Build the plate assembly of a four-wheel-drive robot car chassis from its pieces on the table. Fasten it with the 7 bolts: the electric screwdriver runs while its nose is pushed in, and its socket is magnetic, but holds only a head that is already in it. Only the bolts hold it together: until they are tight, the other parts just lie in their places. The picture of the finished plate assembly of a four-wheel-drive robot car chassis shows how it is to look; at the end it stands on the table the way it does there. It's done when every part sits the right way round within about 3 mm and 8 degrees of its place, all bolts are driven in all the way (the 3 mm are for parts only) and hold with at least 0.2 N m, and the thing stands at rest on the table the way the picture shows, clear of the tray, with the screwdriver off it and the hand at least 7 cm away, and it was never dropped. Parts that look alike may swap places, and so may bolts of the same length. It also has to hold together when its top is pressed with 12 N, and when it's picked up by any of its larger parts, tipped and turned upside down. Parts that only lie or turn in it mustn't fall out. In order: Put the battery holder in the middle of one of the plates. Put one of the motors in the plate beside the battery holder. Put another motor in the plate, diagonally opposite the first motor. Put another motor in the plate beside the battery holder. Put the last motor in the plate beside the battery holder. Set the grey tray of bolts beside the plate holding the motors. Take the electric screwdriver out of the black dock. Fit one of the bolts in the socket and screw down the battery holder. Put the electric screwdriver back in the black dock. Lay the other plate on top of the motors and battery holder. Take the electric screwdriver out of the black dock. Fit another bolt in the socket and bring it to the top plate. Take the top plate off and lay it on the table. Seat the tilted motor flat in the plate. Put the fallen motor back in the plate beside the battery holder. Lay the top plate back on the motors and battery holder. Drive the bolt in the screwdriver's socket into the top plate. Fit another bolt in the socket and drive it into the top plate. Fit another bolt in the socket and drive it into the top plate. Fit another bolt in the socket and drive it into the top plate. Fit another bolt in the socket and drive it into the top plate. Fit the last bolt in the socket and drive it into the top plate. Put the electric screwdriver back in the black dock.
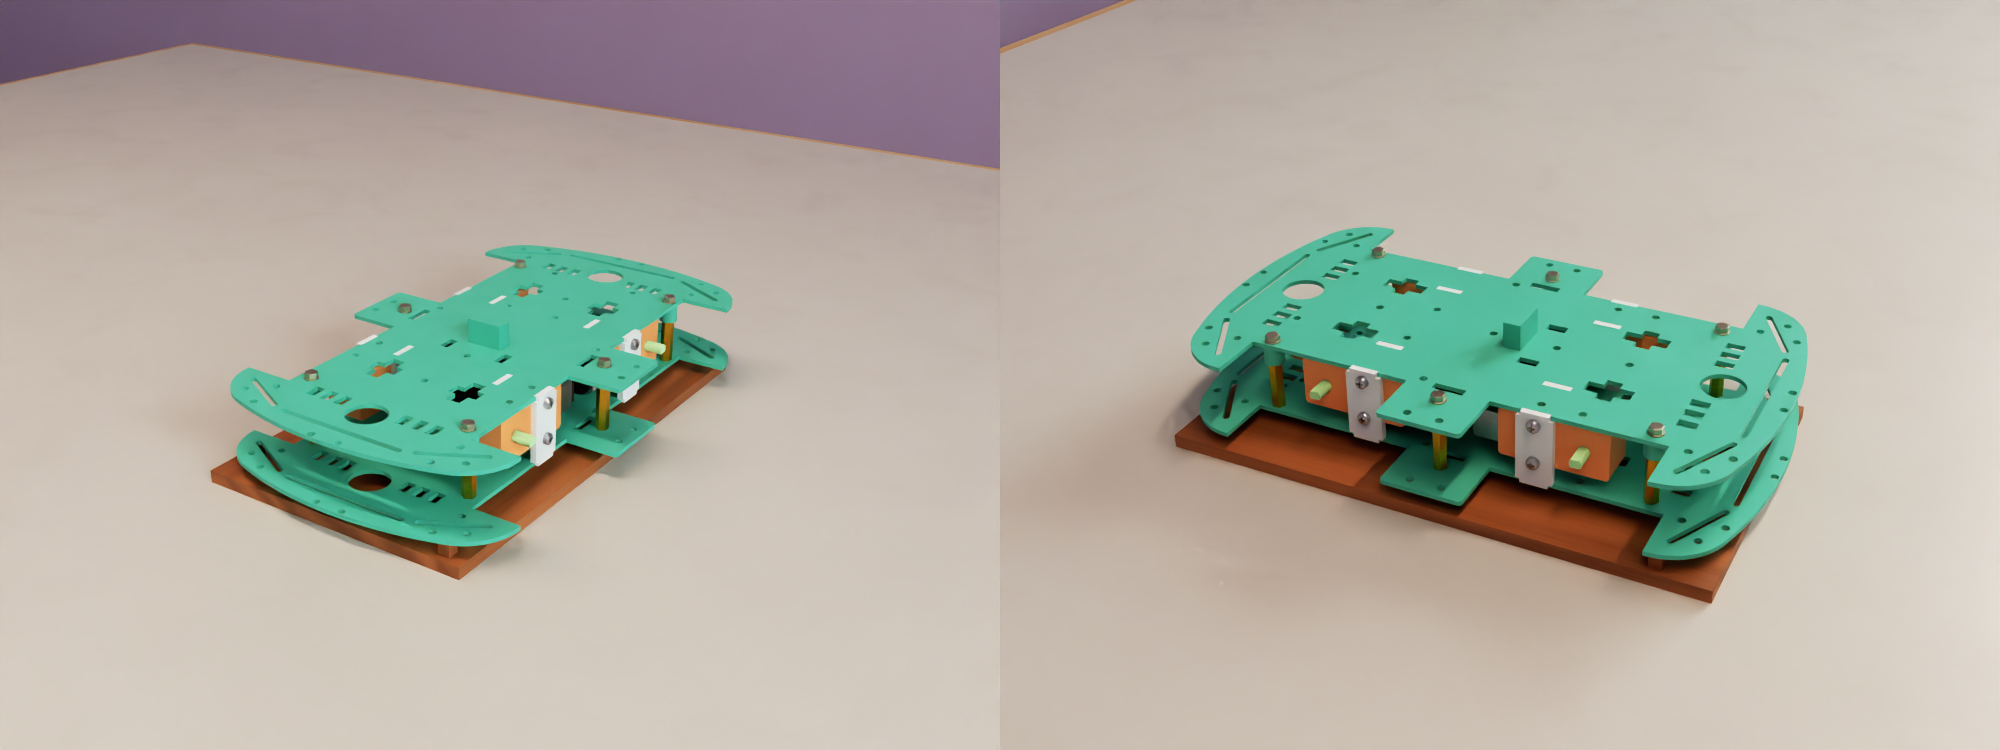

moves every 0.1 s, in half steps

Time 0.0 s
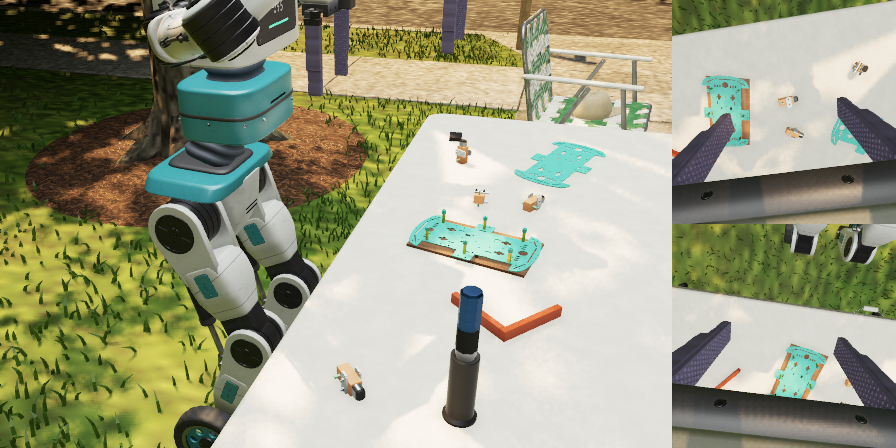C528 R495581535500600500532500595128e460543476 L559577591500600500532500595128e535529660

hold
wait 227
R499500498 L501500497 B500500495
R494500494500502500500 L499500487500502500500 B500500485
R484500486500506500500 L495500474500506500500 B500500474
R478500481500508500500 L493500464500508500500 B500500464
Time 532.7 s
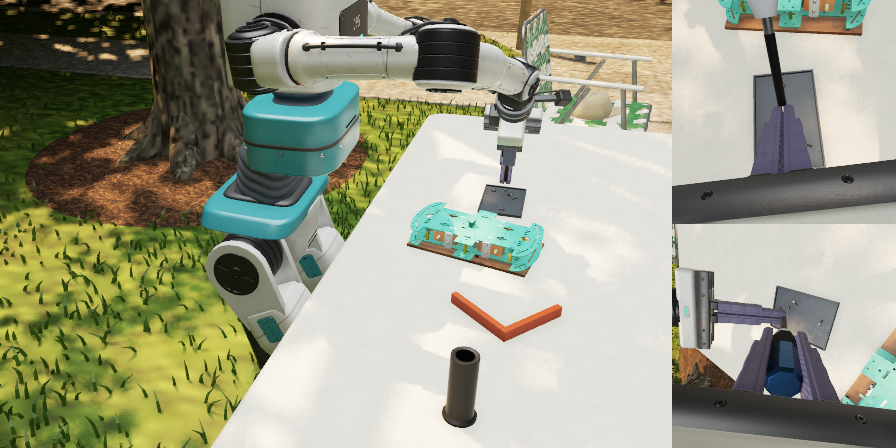C528 R590629567519577561478563426028e536554468 L594654586483578439404500527002e549590674

L500502500500500500508
R501500502
hold
hold
L500498500
hold
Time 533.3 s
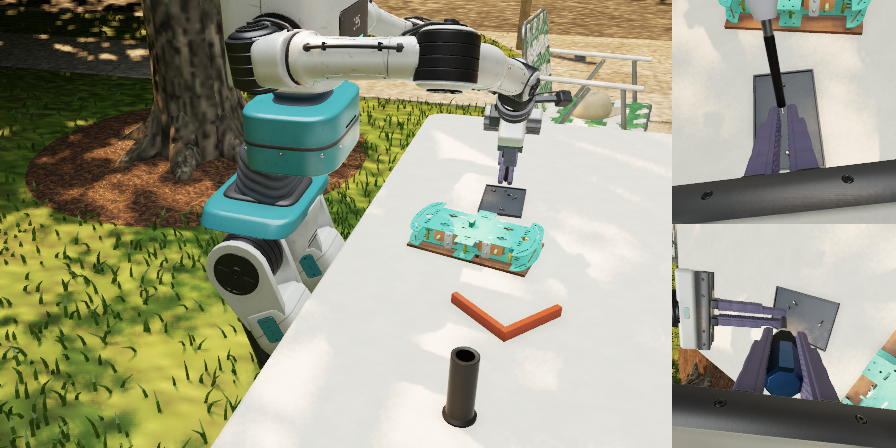C528 R590630567519577560478563426028e536554468 L594654586483578439404500527009e549590674

hold
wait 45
R499496498
R500492496 L501496502
R496486491499498498500 L498490501
R494478483496496498500 L493482497500504500500
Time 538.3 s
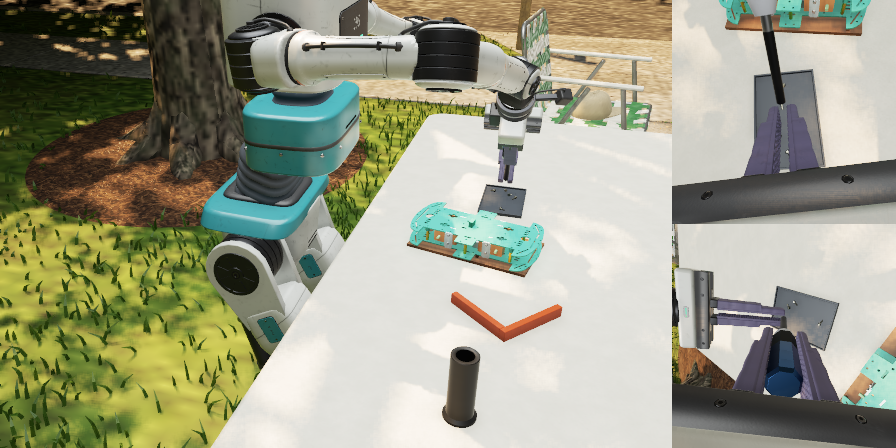C528 R590628566519578560479563425028e536553467 L594653587483578439404500527009e549589675

R487470473491492497500 L484476486500508500500
R482464464483484492500 L474470471501514502500
R472462453475474490500 L464470459499518503500
R463462446469466489500 L456472447498518501500
R457466437466462488500 L449476440498518501500
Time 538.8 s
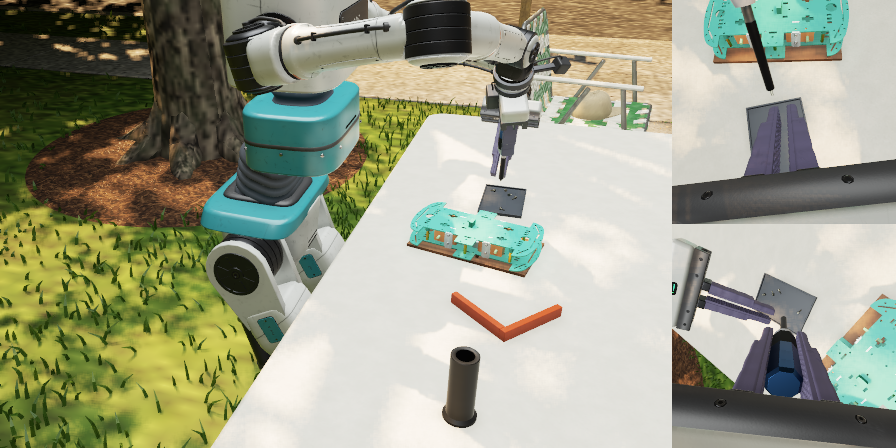C528 R583619555515587548499548412028e531543463 L586646578474577442408500540009e552590671

R453472428466460491500e472454487 L447478436498518501500
R450478423467458493500 L448482434498516501500e526508467
R449484421466458496500 L448484434498516504500
R450490423467458497500 L448488434497516502500
R453496428467456500500 L447494432497516502500
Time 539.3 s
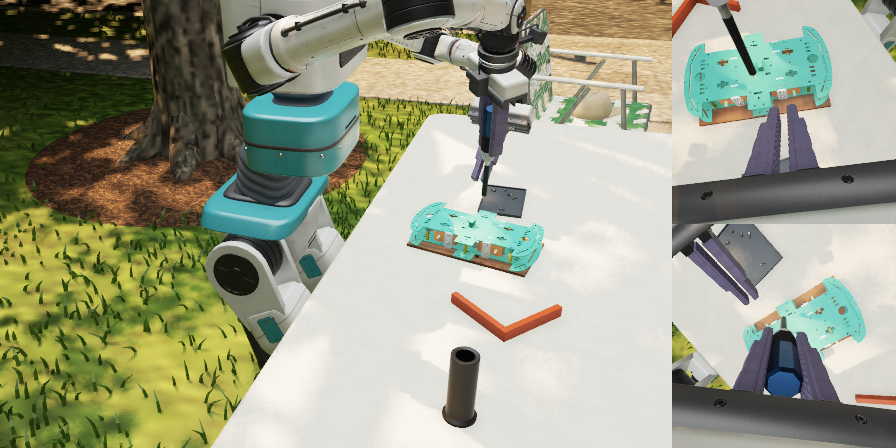C528 R571614536508597525534521408028e523533459 L573641561465576445415499553009e559593661

R459502436471458502500 L447496432497516502500
R467512445474462505500 L447500432497516502500
R476522459479470504500 L448504431497518502500
R485526476487482501500 L450510433495520503500
R491524489494490502500 L453514442495518503500
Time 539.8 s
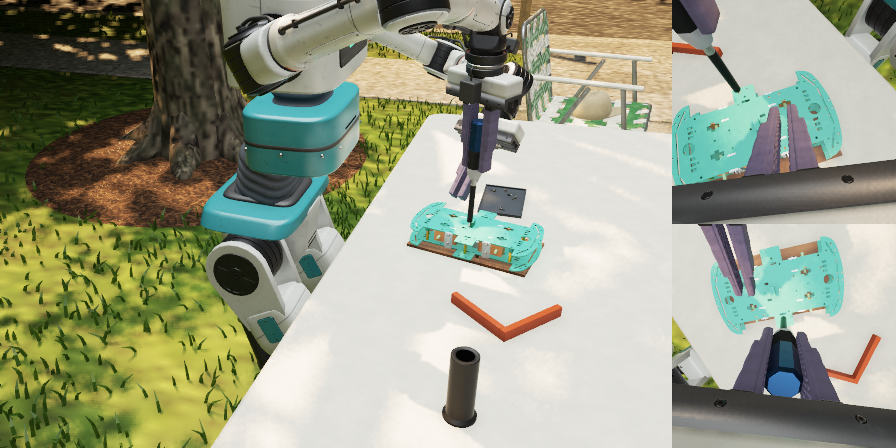C528 R562618521502600502564501423028e522531458 L557642540453573451427499568009e565599644

R495516496 L461520454495516503500
R500508500 L472524468496512500500
L485526481497508499500
R500500500 L495524492498504501500
L499518498
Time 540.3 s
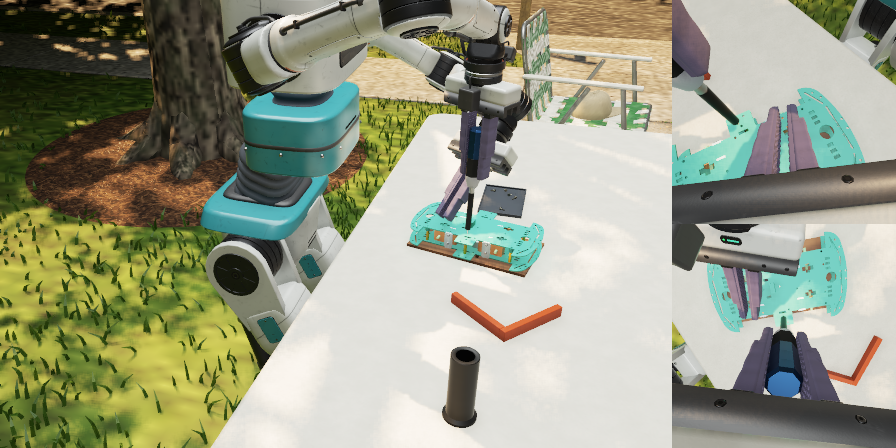C528 R561620521501600501566500425028e523533458 L550648532447571454434500575009e565603635

L500508500
hold
hold
hold
hold
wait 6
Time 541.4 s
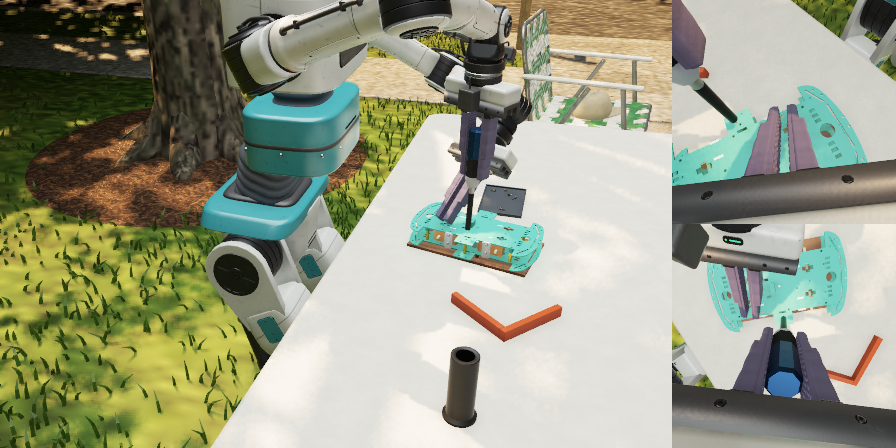C528 R561620521501600501566500425028e523533458 L550649532447571454434500575009e565604635

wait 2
R500500500
R500504500
R500510500
R498512501498500501500
R499510503
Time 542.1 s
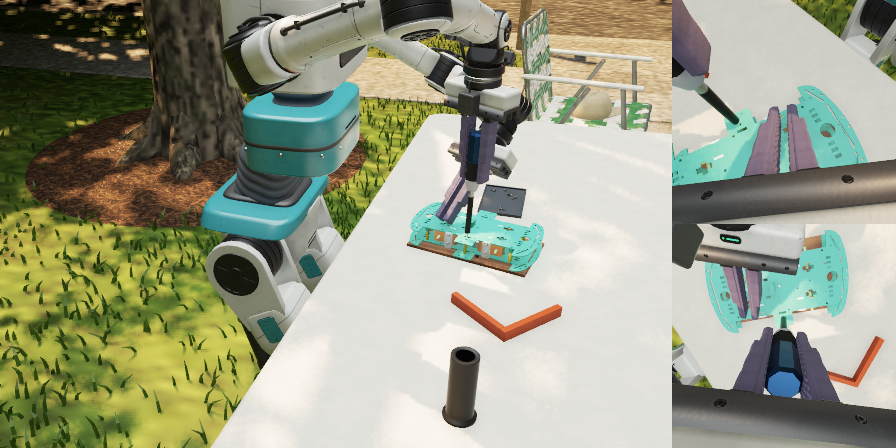C528 R561622521501600501566500425028e524533459 L550649532447571454434500575009e565604635

R501504502
R500500500
R500500500
hold
R500500500
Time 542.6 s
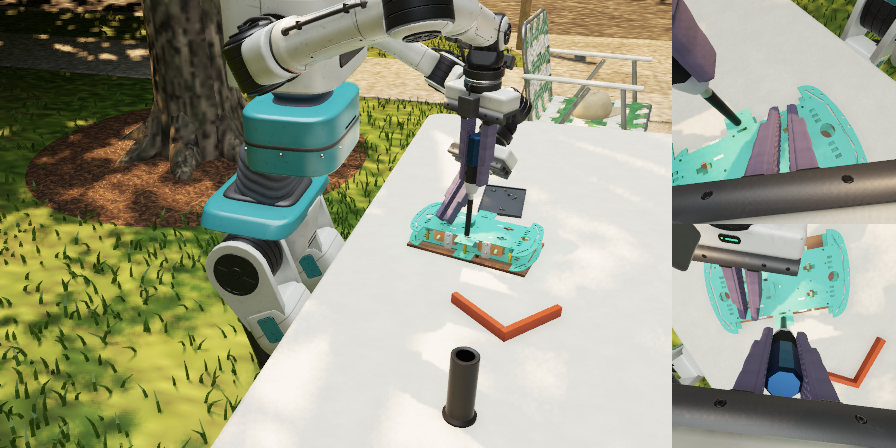C528 R561624521500600501566500425028e524534459 L550649532447571454434500575009e565604635

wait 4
R502498499
hold
R501498502
R498500501
hold
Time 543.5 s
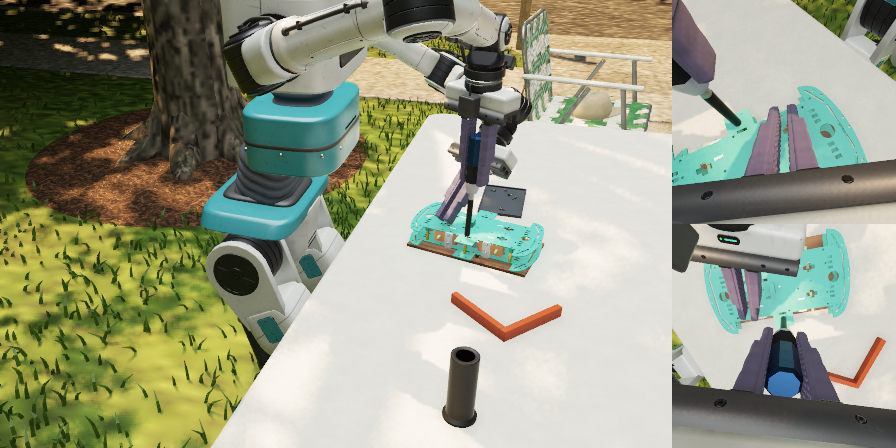C528 R561624521500600501566500425028e525534459 L550649532447571454434500575009e565604635

hold
hold
R502498499
R501498502
Re499492506
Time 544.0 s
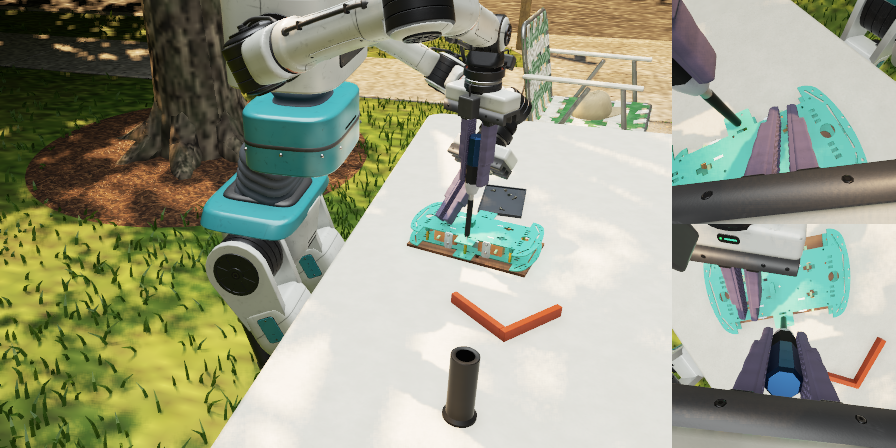C528 R561624521500600501566500425028e524534459 L550649532447571454434500575009e565604635

R499500503
R498502501 L500500500
hold
R499502498502500499500
hold
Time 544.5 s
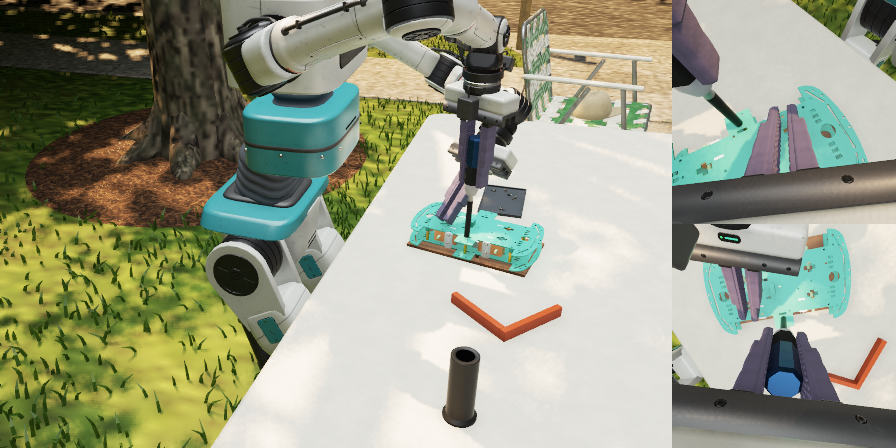C528 R561624521501600501566500425028e524533459 L550649532447571454434500575009e565604635

hold
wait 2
R501500502
R501506502
R501510502
R500514500
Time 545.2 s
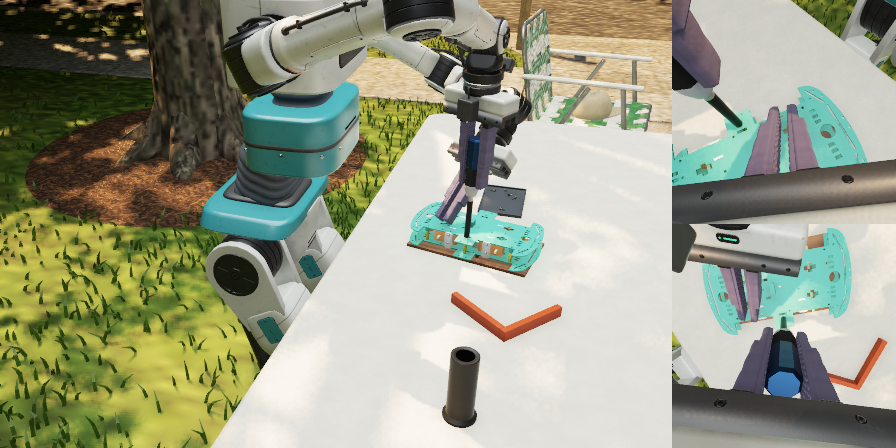C528 R561625521501600500566500425028e525534460 L550649532447571454434500575009e565604635

R500516500
R500518500
R502518499
hold
hold
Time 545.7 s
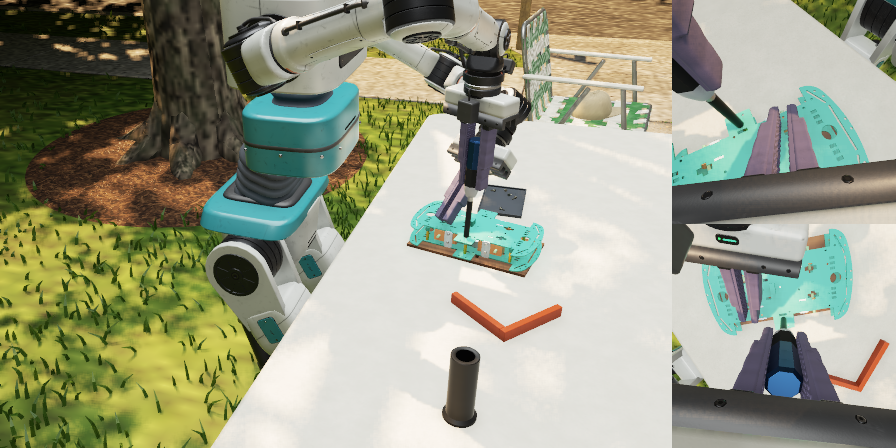C528 R561626522500600501566501425028e525534460 L550649532447571454434500575009e565604635

R501518497
hold
hold
hold
hold
